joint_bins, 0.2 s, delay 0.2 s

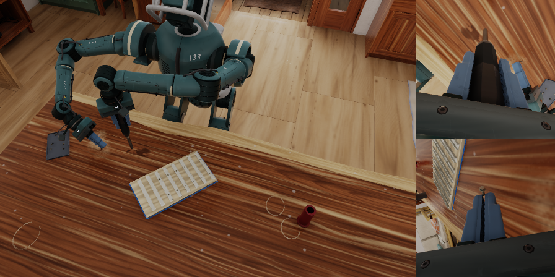R joints 58 75 -73 102 -47 53 -1, 435 -246 80, 15 79 -60, 13 -62 -78, 2. L joints 113 -6 -90 67 -68 96 114, 431 -103 271, 0 0 -100, 64 -77 0, 28. Torso joints 307. Base. Camera 978 407 1072, -57 -20 -80, -32 95 -1

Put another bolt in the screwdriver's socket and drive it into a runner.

106 118 144 128 145 120 46 0 128 128 128 128 128 128 130 0 128 128 128 128
